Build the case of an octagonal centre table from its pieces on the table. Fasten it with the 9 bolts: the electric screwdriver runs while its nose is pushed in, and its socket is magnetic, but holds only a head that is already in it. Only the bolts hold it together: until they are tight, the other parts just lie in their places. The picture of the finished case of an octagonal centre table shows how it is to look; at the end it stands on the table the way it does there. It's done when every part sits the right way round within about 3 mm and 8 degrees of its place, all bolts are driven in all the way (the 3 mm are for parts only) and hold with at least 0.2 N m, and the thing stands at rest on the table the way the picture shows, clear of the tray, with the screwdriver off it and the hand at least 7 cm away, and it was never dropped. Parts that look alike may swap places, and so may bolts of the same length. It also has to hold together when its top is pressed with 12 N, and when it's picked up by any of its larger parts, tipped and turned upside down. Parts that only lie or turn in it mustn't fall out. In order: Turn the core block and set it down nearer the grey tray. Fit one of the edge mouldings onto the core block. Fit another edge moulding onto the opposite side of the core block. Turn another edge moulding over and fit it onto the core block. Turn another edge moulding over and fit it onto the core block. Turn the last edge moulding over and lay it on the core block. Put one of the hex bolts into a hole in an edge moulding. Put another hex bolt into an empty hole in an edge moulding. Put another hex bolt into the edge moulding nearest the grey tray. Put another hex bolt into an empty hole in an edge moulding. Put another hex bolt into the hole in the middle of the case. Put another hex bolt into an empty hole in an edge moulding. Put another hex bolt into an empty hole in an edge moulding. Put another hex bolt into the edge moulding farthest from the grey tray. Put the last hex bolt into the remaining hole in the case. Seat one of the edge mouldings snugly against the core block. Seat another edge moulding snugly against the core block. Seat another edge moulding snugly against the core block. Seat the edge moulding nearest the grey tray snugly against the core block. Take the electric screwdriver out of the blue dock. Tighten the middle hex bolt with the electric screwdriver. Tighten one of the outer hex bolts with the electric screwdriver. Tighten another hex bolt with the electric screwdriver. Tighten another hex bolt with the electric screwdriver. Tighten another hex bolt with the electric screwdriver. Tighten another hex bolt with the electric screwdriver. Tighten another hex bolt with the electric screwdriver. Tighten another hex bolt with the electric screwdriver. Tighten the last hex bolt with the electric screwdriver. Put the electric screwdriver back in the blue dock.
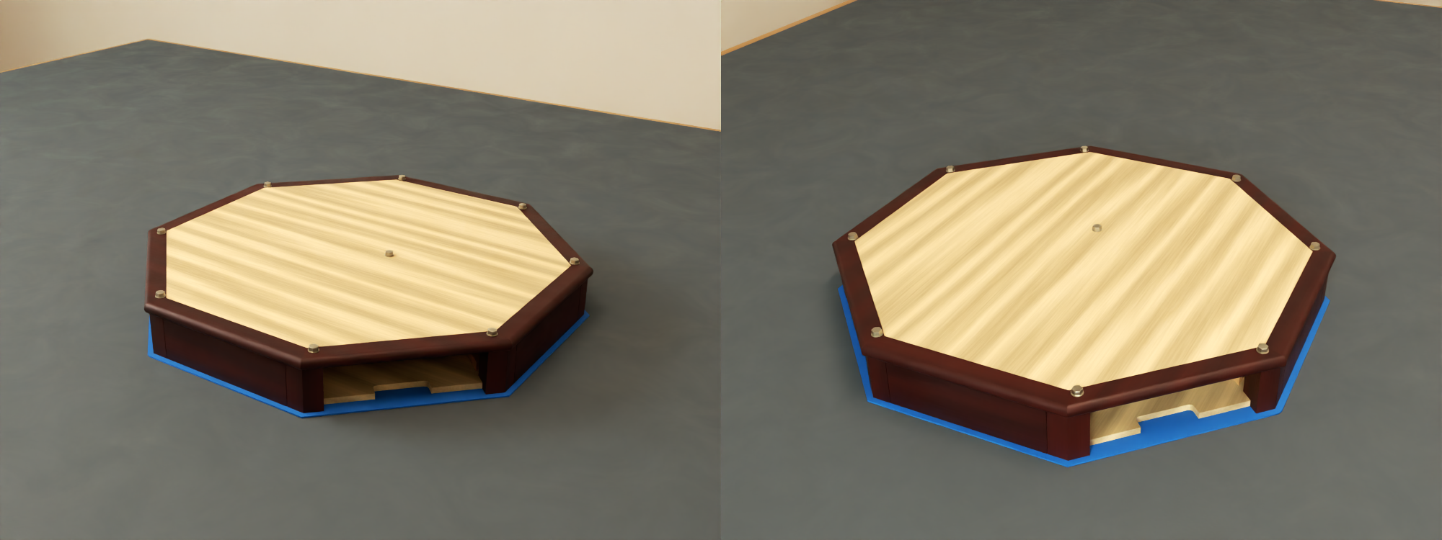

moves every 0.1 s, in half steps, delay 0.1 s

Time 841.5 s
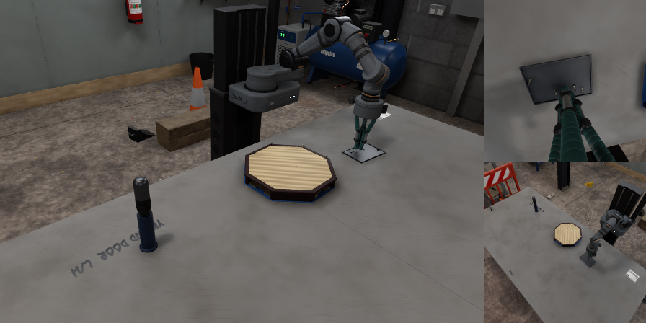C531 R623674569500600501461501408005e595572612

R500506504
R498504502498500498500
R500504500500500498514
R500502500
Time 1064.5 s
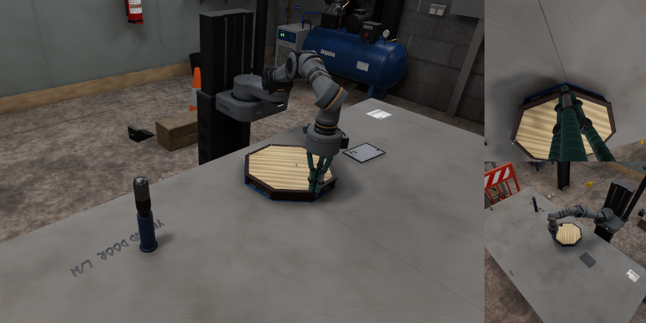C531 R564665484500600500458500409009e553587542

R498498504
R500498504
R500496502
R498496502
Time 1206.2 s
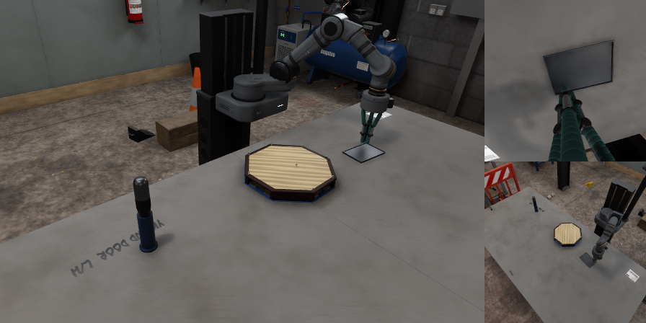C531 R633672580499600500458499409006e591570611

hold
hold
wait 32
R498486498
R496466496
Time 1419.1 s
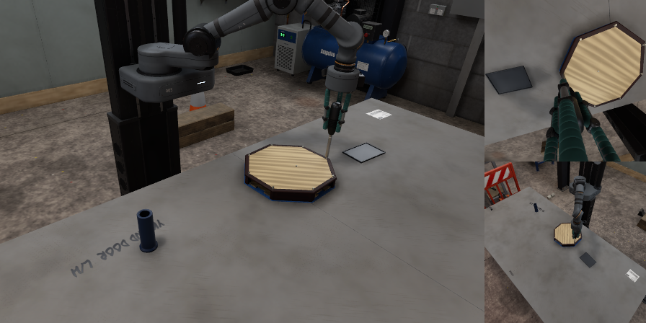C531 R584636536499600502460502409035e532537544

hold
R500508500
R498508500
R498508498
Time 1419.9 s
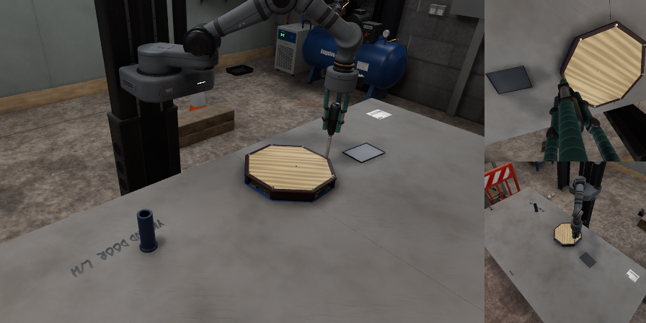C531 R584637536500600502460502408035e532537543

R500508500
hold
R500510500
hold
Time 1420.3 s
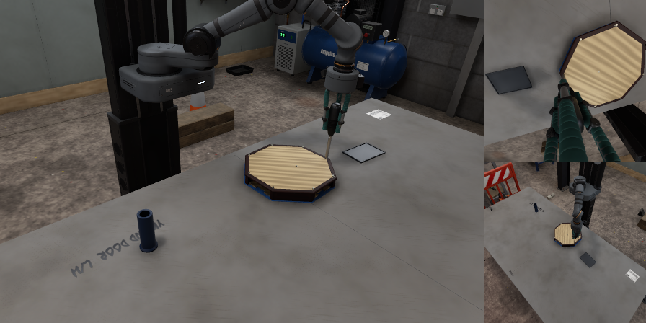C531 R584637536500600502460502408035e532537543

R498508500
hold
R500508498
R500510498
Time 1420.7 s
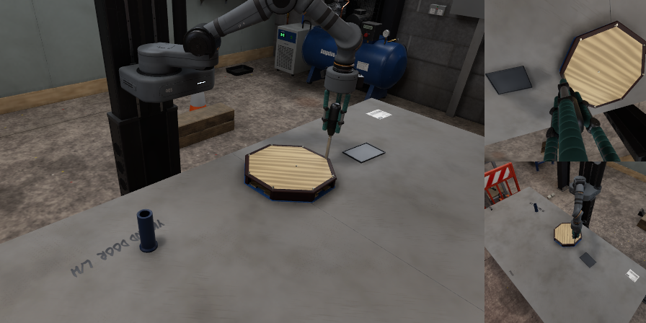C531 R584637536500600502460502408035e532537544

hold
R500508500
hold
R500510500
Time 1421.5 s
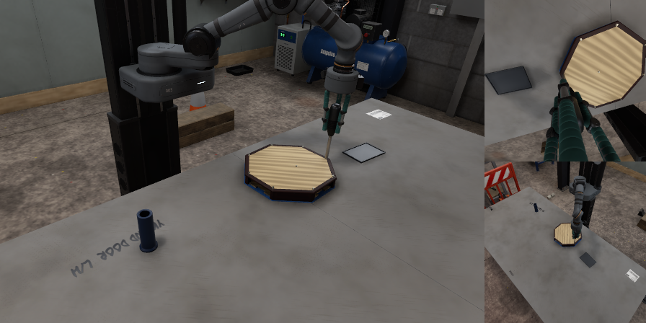C531 R584637536500600502460502408035e532537543

R500510500
hold
hold
hold
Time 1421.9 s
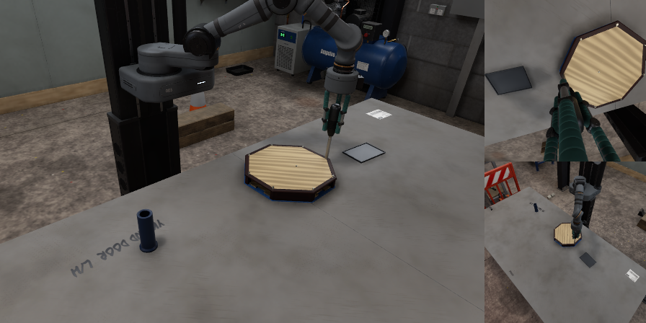C531 R584638536500600502460502408035e532537543

hold
hold
hold
hold
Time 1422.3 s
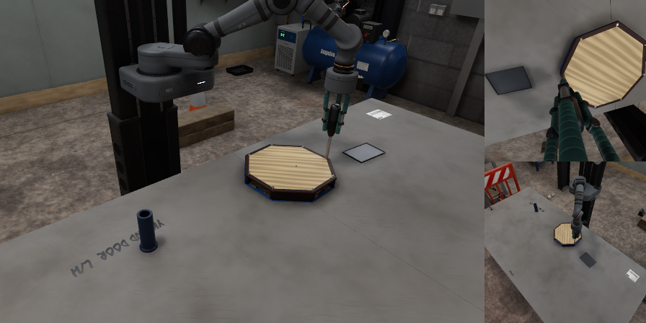C531 R584638536500600502460502408035e532537543

R500510500
hold
hold
hold
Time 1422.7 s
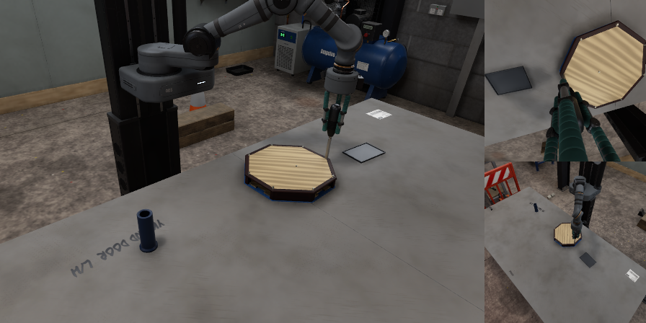C531 R584638536500600502460502408035e532538543

hold
hold
hold
hold
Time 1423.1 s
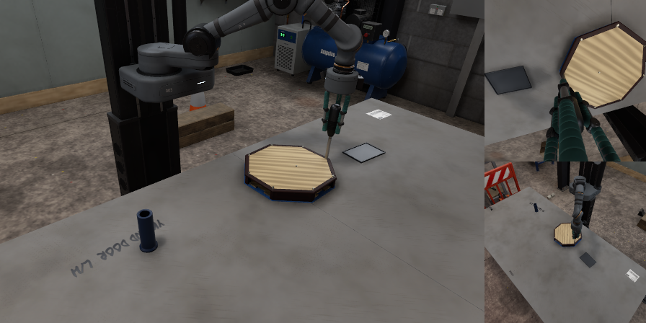C531 R584638536500600502460502408035e532538544

hold
Re499508484
hold
hold
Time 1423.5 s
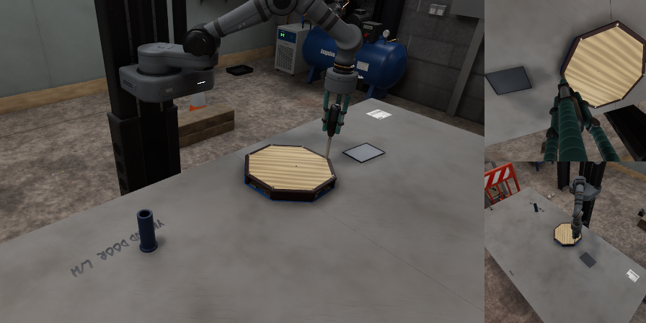C531 R584638536499600501460501408035e532538542

hold
R500502500
R500496500
R500488498
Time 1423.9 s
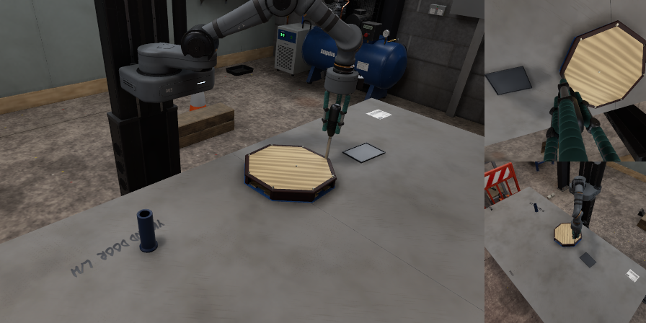C531 R584638536500600502460502409035e532538541

R500478498
R500458494
R497446486
R499458462
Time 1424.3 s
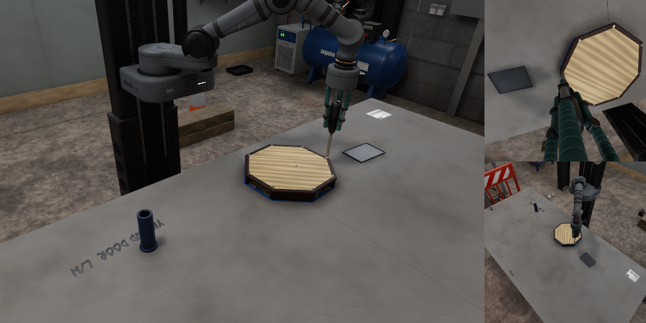C531 R584633535500600502460502409035e530536541

R501478434
R502492414
R501496406
R501496408
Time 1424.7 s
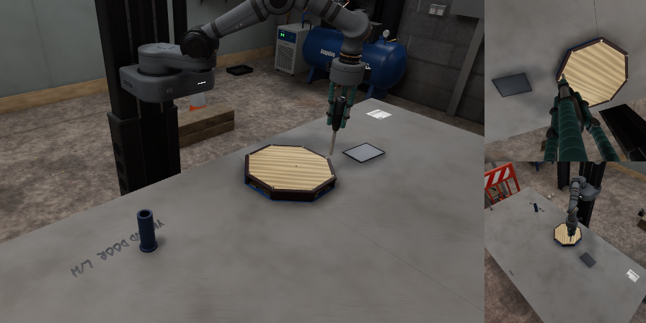C531 R584627523499600502460502409035e529537534

R502498412
R499506436
R500514466
R501510490
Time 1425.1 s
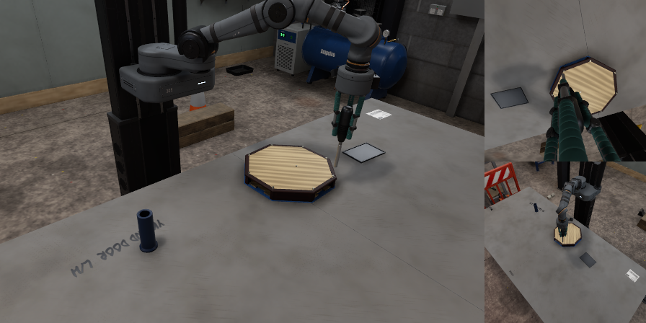C531 R584627504499600503459502409035e530544523

hold
hold
hold
hold
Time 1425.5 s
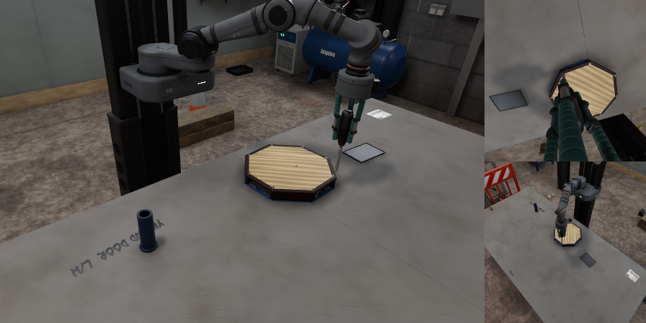C531 R584629503499600502460502409035e530545522

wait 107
R498502502
R496512504
R494518506
R494518506
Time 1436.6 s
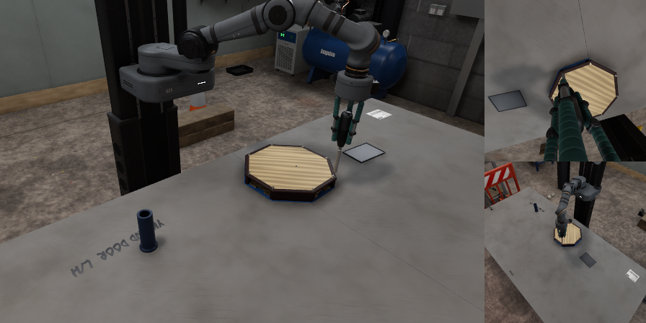C531 R584631504499600502460502409035e530545522

R494512504
R496508502
R500506500
hold
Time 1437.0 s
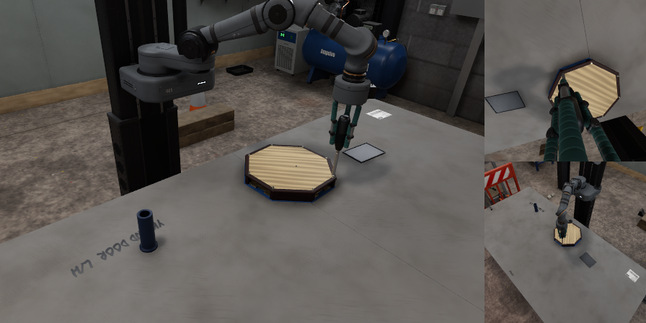C531 R583634504499600502460502409035e530544523

hold
hold
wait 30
R498498502
hold
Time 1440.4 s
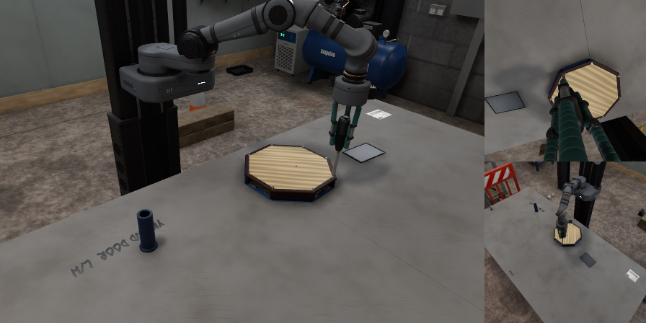C531 R583635504499600502460502409035e530545523

hold
hold
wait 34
R500502500
R500506500
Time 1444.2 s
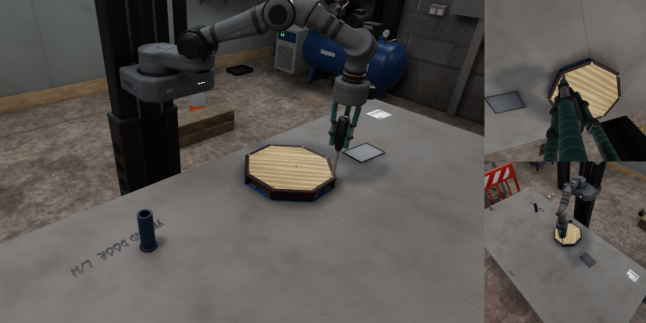C531 R583635505499600502460502409035e530544523

R500508500e500516500
R498508502
R498504502
R498504502502500502500
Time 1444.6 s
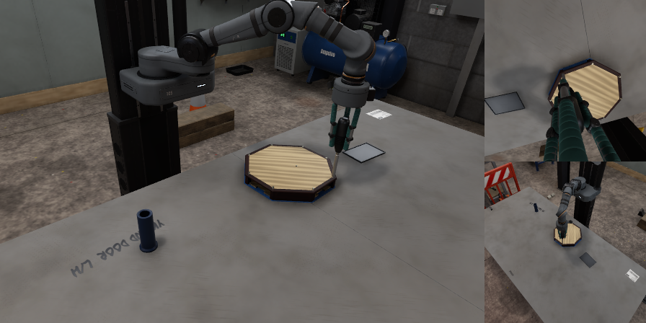C531 R583636505500600501460501409035e530546523

hold
R498504502
hold
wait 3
R498508502
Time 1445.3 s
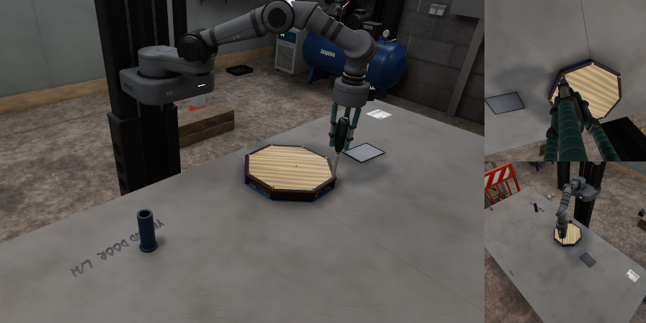C531 R583636504500600502460502409035e530546523

R498510502
hold
R498510502
hold
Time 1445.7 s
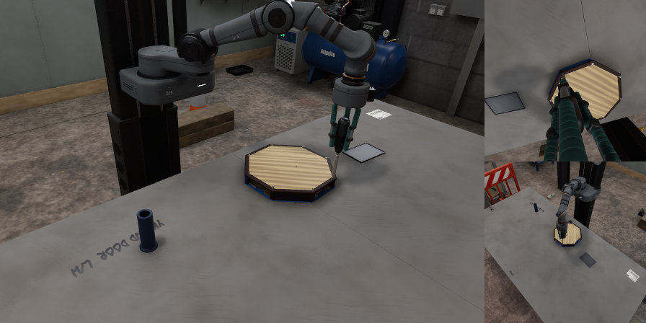C531 R583636504500600502460502409035e530547523

hold
R500510500
hold
hold
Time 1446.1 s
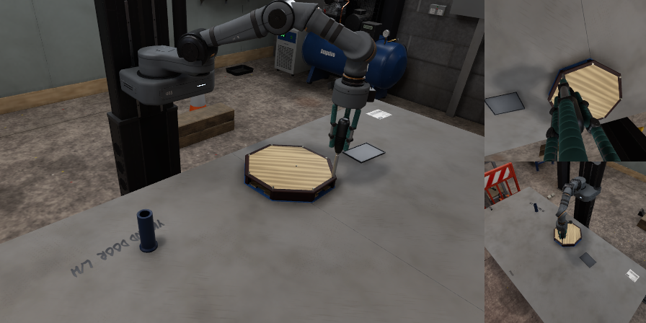C531 R583637504500600502460502409035e530547523

R498508500
R498510500
R500510500
hold
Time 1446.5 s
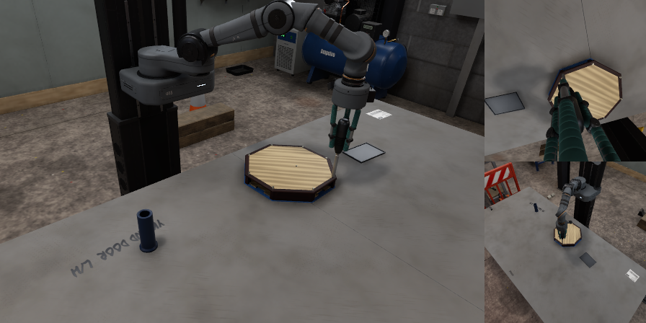C531 R583637504500600502460502409035e530547522

R500510502
hold
R498508502
hold
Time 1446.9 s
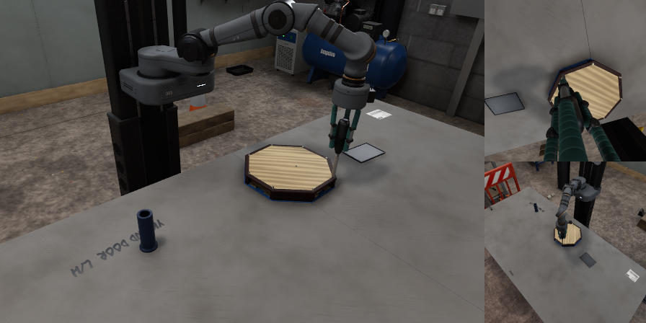C531 R583637504500600502460502409035e530548522

R498510500
hold
hold
R500510500
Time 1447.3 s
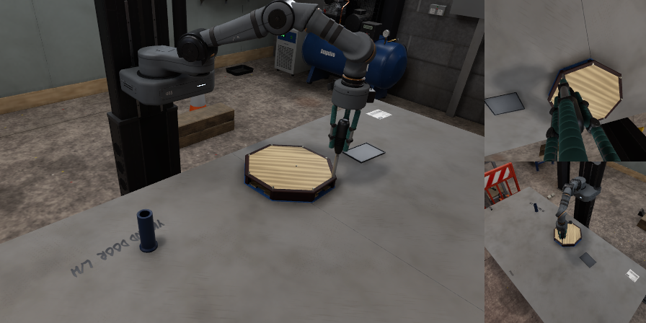C531 R583637504500600502460502409035e530547522

hold
hold
R500510502
hold
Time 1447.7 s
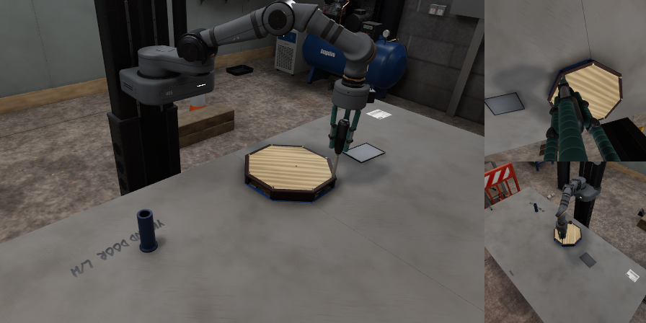C531 R583637504500600502460502409035e530548522

R498510502
hold
hold
hold
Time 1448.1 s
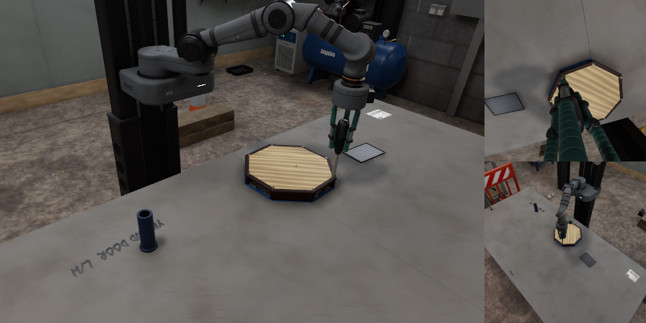C531 R583637504500600502460502409035e530547523

R500510500
hold
hold
R498510502
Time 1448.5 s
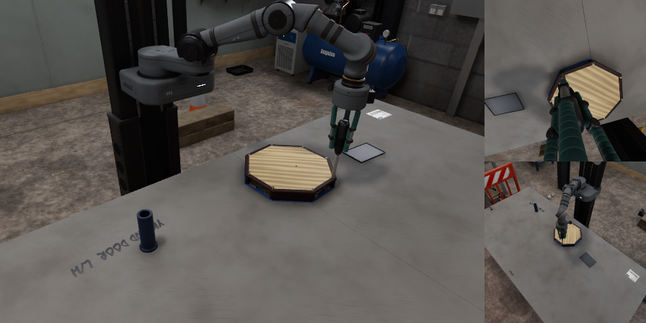C531 R583638504500600502460502409035e530548522

hold
hold
R500510500
hold
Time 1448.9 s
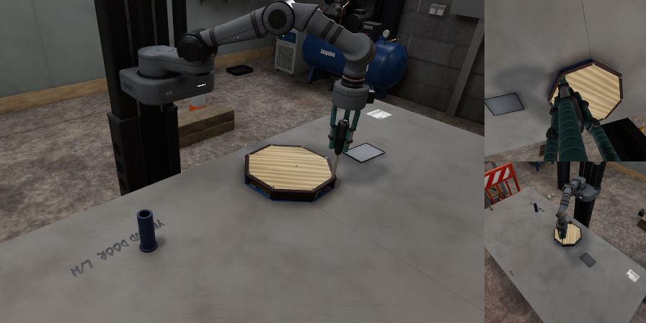C531 R583638504500600502460502409035e530548522

hold
R498510502
hold
hold
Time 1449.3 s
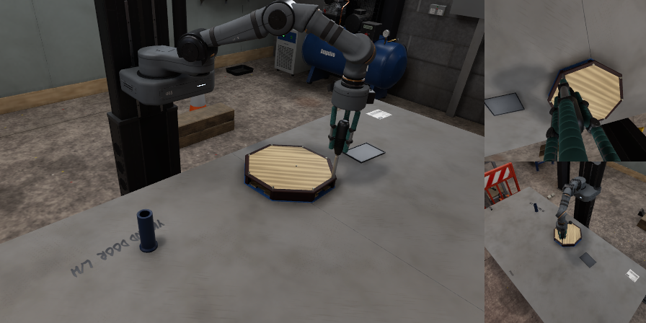C531 R583638504500600502460502409035e530548522

R500510500
R500512500
R500510500
hold
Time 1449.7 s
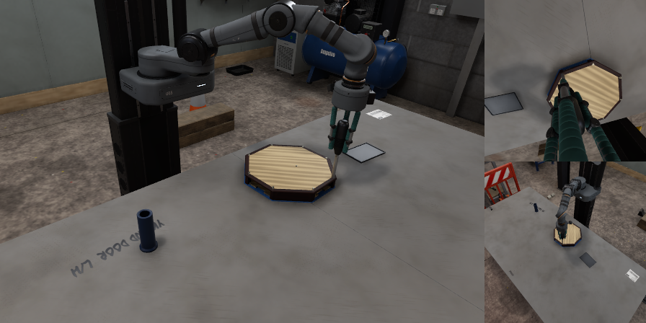C531 R583638505499600503461502408035e531549522

R502508500
hold
hold
R498510502
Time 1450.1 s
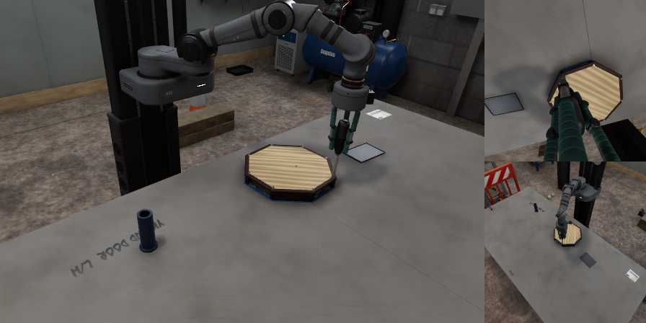C531 R583638504500600502460501408035e530548522

R496504500
R500508500
R502506502
hold
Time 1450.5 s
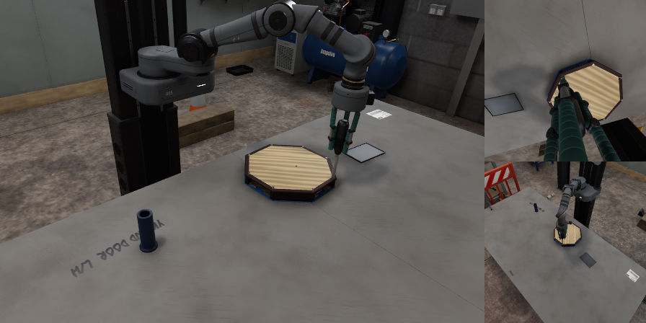C531 R583639504499600502460502408035e531548522

hold
R500504500
R500502500
R500498500
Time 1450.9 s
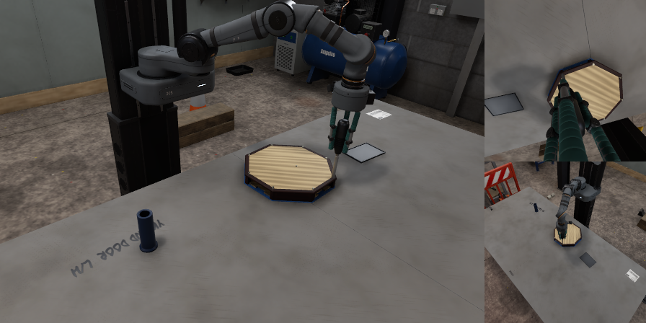C531 R583638504499600502460502408035e530548522

R500498500
R500496500
R500494500
R500490500
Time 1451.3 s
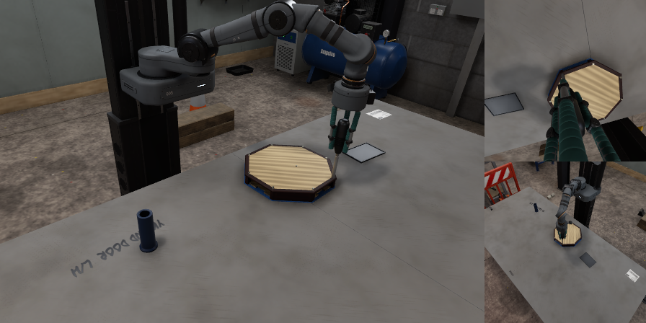C531 R583638504499600502460502409035e530548522

R500488502
R500488502
R500492500
R500488500
